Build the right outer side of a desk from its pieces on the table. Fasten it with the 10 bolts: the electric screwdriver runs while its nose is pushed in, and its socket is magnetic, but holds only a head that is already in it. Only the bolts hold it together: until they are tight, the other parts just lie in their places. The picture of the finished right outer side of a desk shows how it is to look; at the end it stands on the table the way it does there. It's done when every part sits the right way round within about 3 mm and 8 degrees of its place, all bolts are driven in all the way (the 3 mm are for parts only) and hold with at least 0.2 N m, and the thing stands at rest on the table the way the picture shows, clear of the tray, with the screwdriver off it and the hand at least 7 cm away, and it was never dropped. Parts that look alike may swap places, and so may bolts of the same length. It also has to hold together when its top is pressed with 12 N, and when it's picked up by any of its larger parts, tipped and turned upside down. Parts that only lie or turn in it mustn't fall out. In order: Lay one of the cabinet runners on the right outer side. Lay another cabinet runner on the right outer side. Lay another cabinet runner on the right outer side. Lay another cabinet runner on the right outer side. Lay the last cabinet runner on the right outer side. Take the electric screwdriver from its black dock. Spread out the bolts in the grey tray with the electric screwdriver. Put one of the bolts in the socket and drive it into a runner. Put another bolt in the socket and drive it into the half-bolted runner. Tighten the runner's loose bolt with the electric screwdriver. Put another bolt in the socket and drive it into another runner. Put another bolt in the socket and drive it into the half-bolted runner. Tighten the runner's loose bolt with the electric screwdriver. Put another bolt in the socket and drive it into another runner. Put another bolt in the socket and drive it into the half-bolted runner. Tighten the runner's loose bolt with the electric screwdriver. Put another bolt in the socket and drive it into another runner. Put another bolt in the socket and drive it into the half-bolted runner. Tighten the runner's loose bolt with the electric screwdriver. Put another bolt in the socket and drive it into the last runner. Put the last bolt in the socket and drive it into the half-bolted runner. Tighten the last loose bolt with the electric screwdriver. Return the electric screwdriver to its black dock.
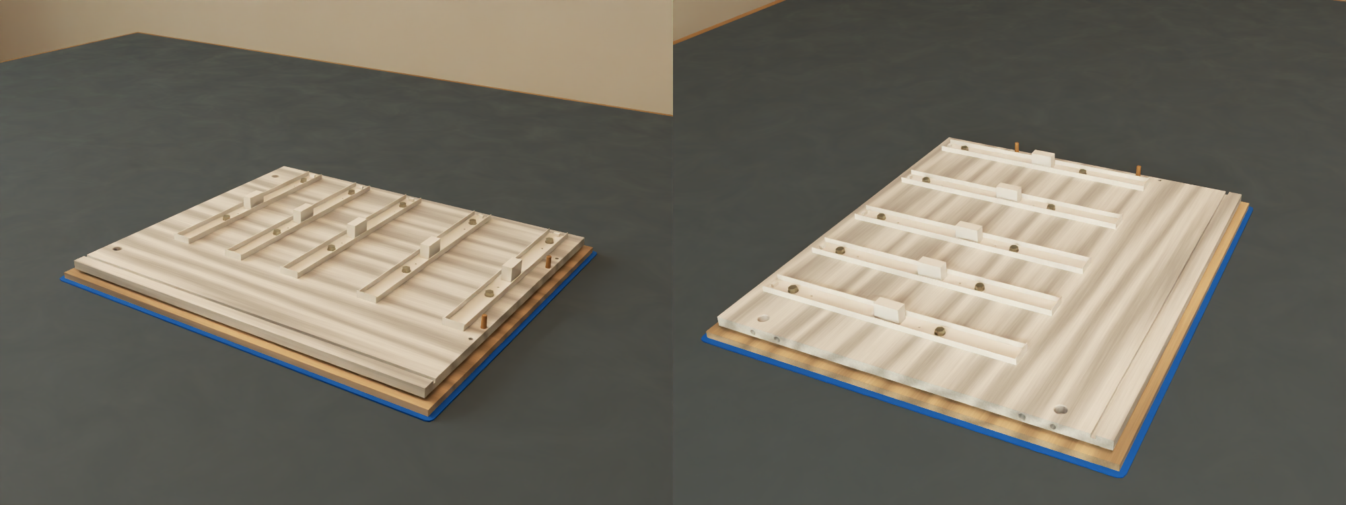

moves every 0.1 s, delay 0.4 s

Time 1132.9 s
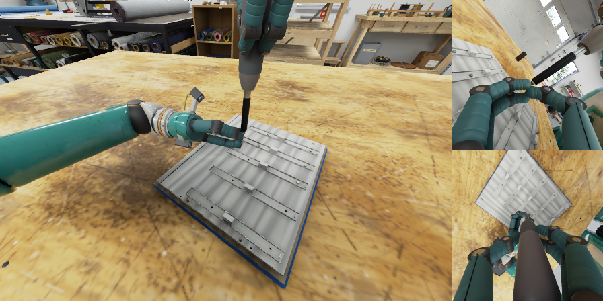C545 R507508306498600495518496402021t500481643i512521646m488518646e573443273 L508546305596499471480424438000t500506628i512496630m488496630e410532262 E515545

hold
R501499501
R501500502
R500500501
R498500500
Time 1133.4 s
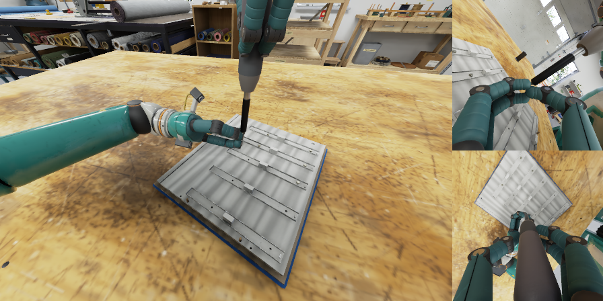C545 R506509306498600496518496402021t500481643i512521646m488518646e573443273 L508546305596499471480424438000t500505628i512496630m488496630e410532262 E515545

hold
R499499499
hold
R500499499
hold
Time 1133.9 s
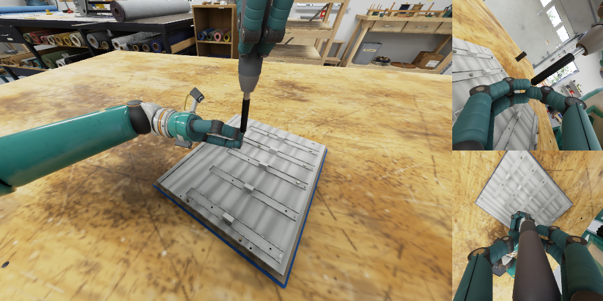C545 R506509307498600495518496402021t500481643i512521646m488518646e573444273 L507546305596499471481424438000t500505628i512496630m488496630e410532262 E515545

R501500500
hold
R500500500
hold
hold
R500497500
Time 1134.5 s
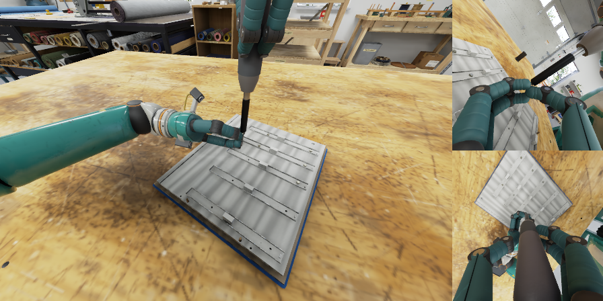C545 R506509306498600496518496402021t500481643i512521646m488518646e573443273 L508546305596499471480424438000t500505628i512496630m488496630e410532261 E515545

R500495500
R500493500
R500491500
R500492500
hold
hold
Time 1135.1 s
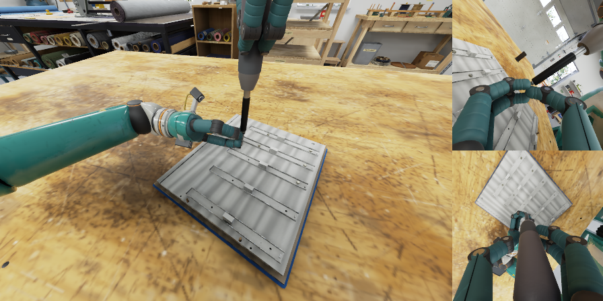C545 R506508306498600496518496402021t500481643i512521646m488518646e573443273 L508546305596499471480424438000t500505628i512496630m488496630e410532262 E515545

hold
hold
hold
hold
hold
hold
hold
hold
hold
hold
hold
hold
Rt500523489
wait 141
R500500500
R500503500
R501506500
R501505500
R500502500
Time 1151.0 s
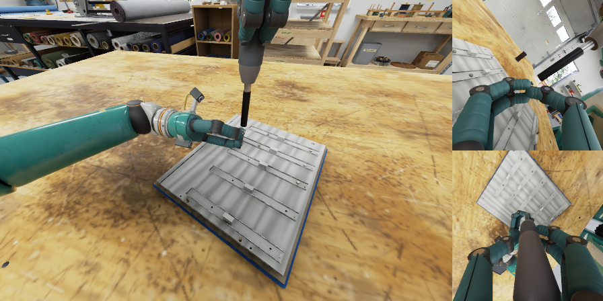C545 R506506306498600496518496402021t500481643i512521646m488518646e573442273 L508546305596499471480424438000t500505628i512496630m488496630e410532262 E515545

R500501500
R499501500500498499500
R499500500500492500500
R499500500501486500500
R499500499501486500500
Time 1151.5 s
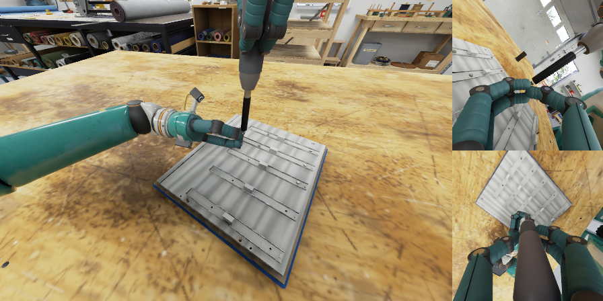C545 R507508306498600495518496402021t500481643i512521646m488518646e573443273 L508546305596499471480424438000t500505628i512496630m488496630e410532261 E515545

R499500499500490500500
hold
R501499500500502500500
R501499500500509500500
R501499501500514500500
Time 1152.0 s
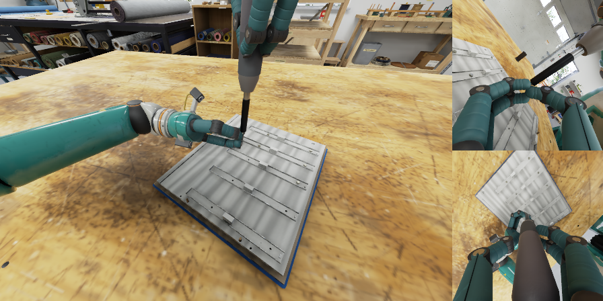C545 R506509306499600496534497406021t500481643i512521646m488518646e572444273 L508546305596499471480424438000t500505628i512496630m488496630e410532262 E515545

R500499501500517500500e499495499
R500499501500518500500
R499500500500517500500
R500500499500514500500
R501500499500509500500
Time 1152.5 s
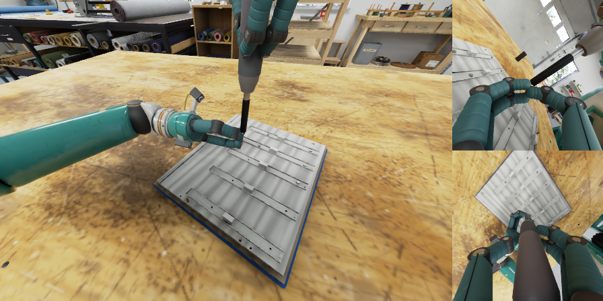C545 R506509306499600496527496404021t500481643i512521646m488518646e572444273 L508546305596499471480424438000t500505628i512496630m488496630e410532262 E515545

R502500499500504500500
R501499500500498500500
R500499500500492500500
R500500500500487500500
R500500500500485500500
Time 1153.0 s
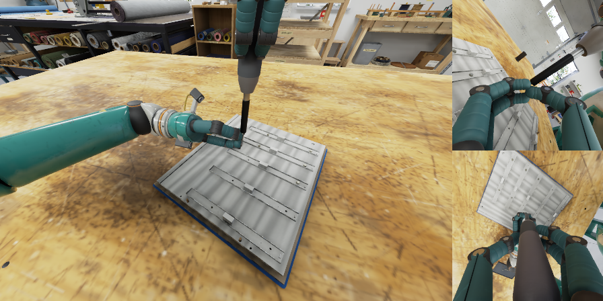C545 R506509306498600496500496400021t500481643i512521646m488518646e573442273 L508546305596499471480424438000t500505628i512496630m488496630e410532261 E515545

R499500500500490500500
R499499500
R500497500
R500495500
R500493500
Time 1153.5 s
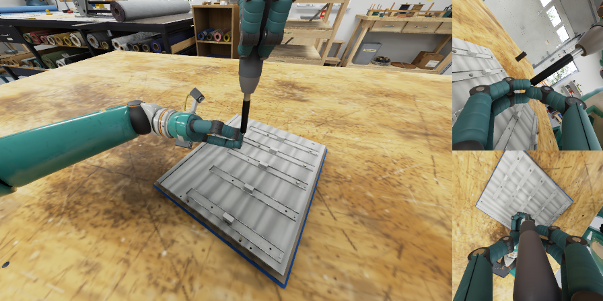C545 R507509306498600496515496401021t500481643i512521646m488518646e573443273 L508546305596499471480424438000t500505628i512496630m488496630e410532261 E515545

R500492499
R500494499
Lt500498499m500502499
hold
hold
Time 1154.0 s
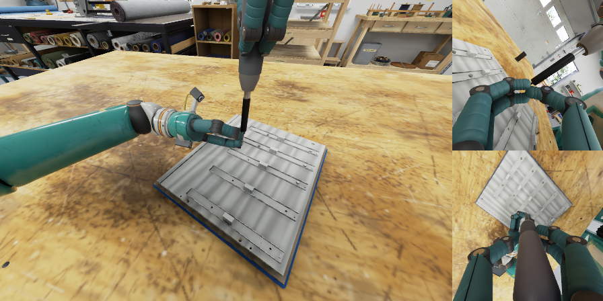C545 R507508306499600496518496402021t500481643i512521646m488518646e573443273 L508546305596499471480424438000t500505628i512496630m488496630e410532262 E515545

hold
hold
hold
hold
hold
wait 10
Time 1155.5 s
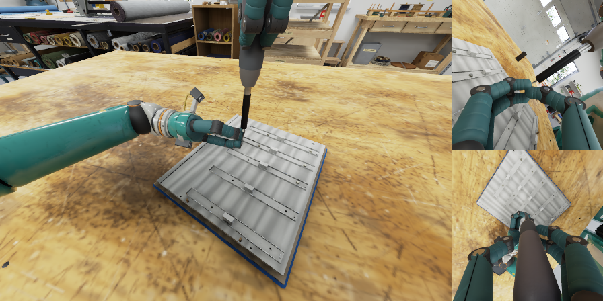C545 R507507306499600496518496402021t500481643i512521646m488518646e573442273 L508546305596499471480424438000t500505628i512497629m488496630e410532261 E515545

hold
hold
hold
hold
hold
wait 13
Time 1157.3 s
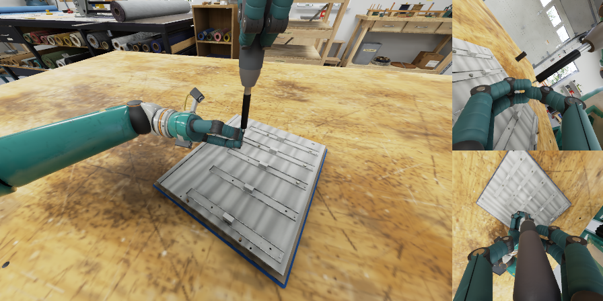C545 R507507306499600496518496402021t500481643i512521646m488518646e573442273 L508546305596499471480424438000t500505628i512497629m488496630e410532261 E515545

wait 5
R500498500
R500497500 L498500500
R500495500 L495500501t500499500m500502500
R501498501 L490500504499500502500t500498499m500502499
R503503502 L485501506498500505500
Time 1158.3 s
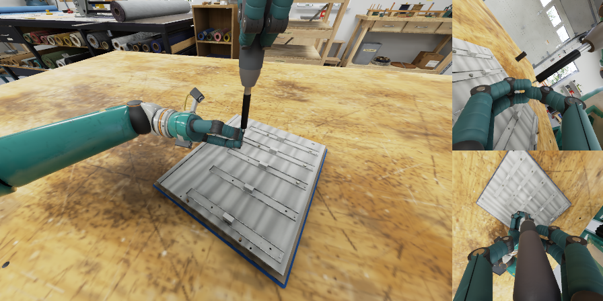C545 R507507306499600496518496402021t500481643i512521646m488518646e573442273 L508546305596499471480424438000t500505628i512497629m488496630e410532261 E515545

R507517504 L477502508495500512500
R511529506 L469504511491499519500t500499499m500502499
R510534506 L462504513489497523500t500498499
R507532505499500500500 L458504513488496525500
R503525502 L456504514488494526500t500500499i500499500m500501499
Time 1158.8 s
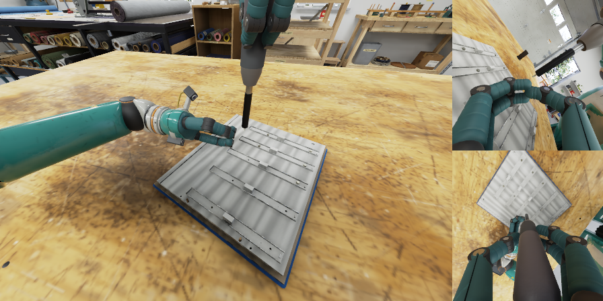C545 R507507307498600496518496402021t500481643i512521646m488518646e573442273 L502547306596504471485421440000t500504628i512497629m488496630e407531262 E515545

R502518501 L458504515488493526500t500502500i500498500m500499500
R501513500 L457503515489491526500t500506501i500494501m500495501
R500510500 L456504515490490525500i500494501m500494501
R500506499 L456506515491488525500t500504501
R500503499 L458509515491487525500
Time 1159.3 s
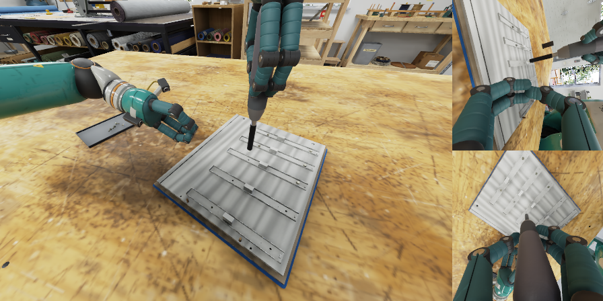C545 R511523309499600495518495402021t500481643i512521646m488518646e575451274 L481550313588539473526413459000t500505628i512497629m488496630e390516267 E515545

L460508515493486525500t500501500i500498500
L461507516494485525500i500499500
L461505516495484524500
R500499500 L461504516496483524500t500501500i500499500m500499499
L459504515497482524500m500499499
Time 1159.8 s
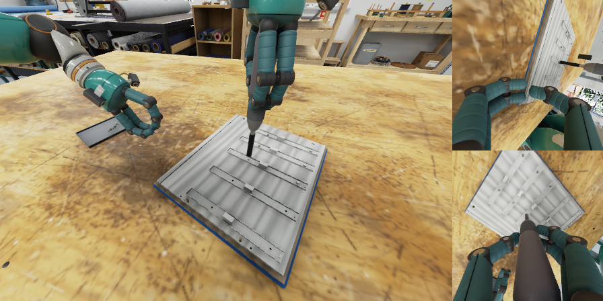C545 R512528309498600495518495402021t500481643i512521646m488518646e575454274 L457554321567571480570430485003t500511629i512491630m488490631e379498272 E515545

L458504514499482523500m500499500
L458505515501481522500
L460507515502480522500
R500499501 L465507514503482519500
L470507512503485516500
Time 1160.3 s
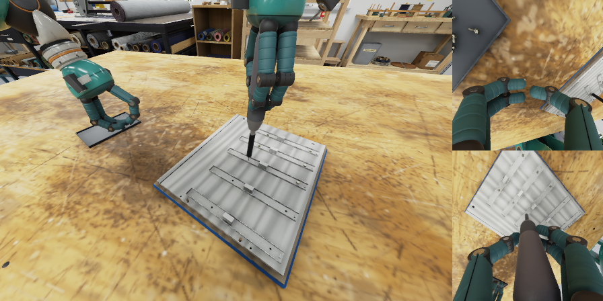C545 R512528309498600495518495402021t500481643i512521646m488518646e575454274 L435557330535593489593467515005t500512629i512489630m488489630e376485275 E515545

L480508508503490511500
R499500500 L491511503502495506500
L498511500
L500510500
L500507500
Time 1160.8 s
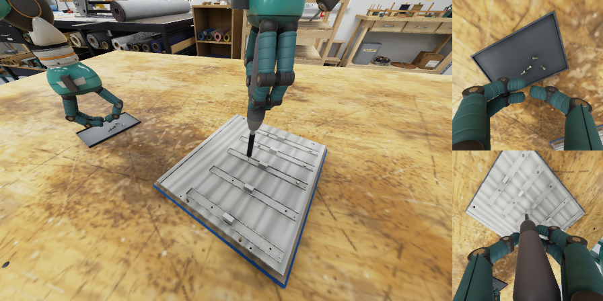C545 R512528309498600495518495402021t500481643i512521646m488518646e575454274 L415561337503600499590498545006t500512629i512489630m488489630e376481277 E515545

L500504499
hold
hold
hold
hold
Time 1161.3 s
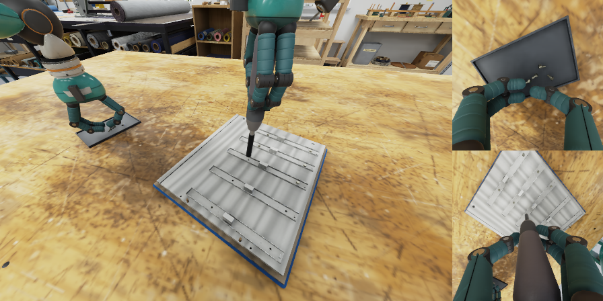C545 R511528309498600495518495402021t500481643i512521646m488518646e575454274 L414566338500600500588500547006t500512629i512489630m488489630e377483277 E515545

hold
hold
hold
hold
hold
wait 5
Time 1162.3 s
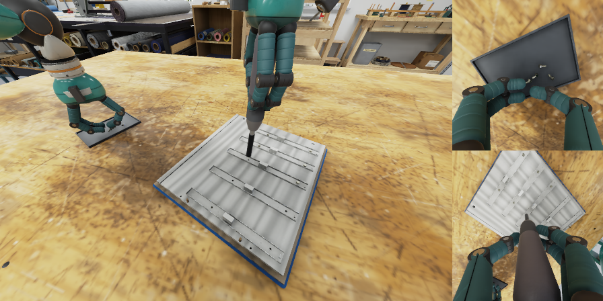C545 R511528309498600495518495402021t500481643i512521646m488518646e575454274 L414566338500600500588500547006t500512629i512489630m488489630e377483277 E515545

hold
hold
hold
hold
hold
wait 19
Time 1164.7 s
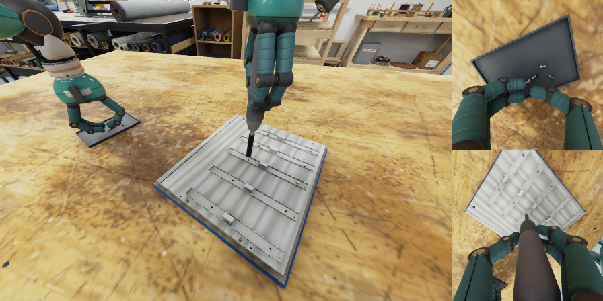C545 R511528309498600495518495402021t500481643i512521646m488518646e575454274 L414566337500600500588500547006t500512629i512489630m488489630e377483277 E515545

hold
hold
hold
hold
hold
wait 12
